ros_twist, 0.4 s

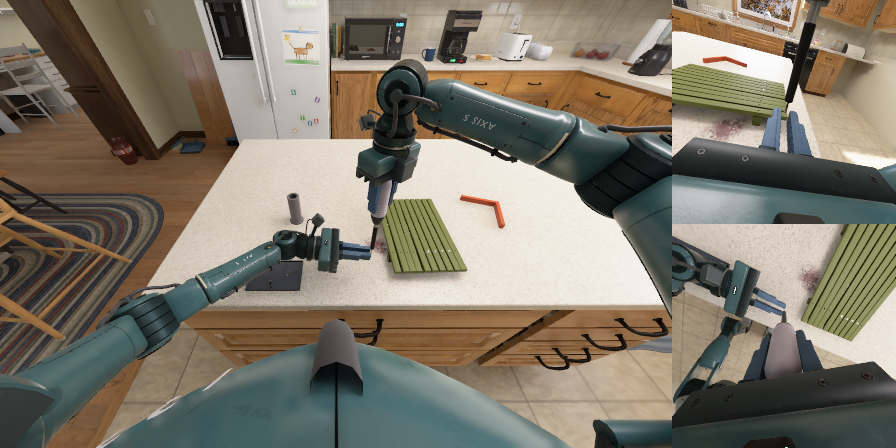R 471 -92 260, 1 1 -100, 61 -79 0, 33. L 471 -77 90, -3 -99 -12, -100 3 0, 10. Base. Head 0 45. Camera 111 0 556, 71 0 -71, 0 -100 0

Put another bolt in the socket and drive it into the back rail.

right_twist: {linear: {x: 0.027, y: -0.134, z: 0.008}, angular: {x: 0.00, y: 0.00, z: -0.31}}
right_gripper: {position: 0.000}
left_twist: {linear: {x: -0.021, y: 0.128, z: 0.024}, angular: {x: 0.54, y: 0.66, z: -0.12}}
left_gripper: {position: 0.010}
cmd_vel: {linear: {x: 0.000, y: 0.000}, angular: {z: 0.000}}
head: {pan: 0.00, tilt: 0.00}
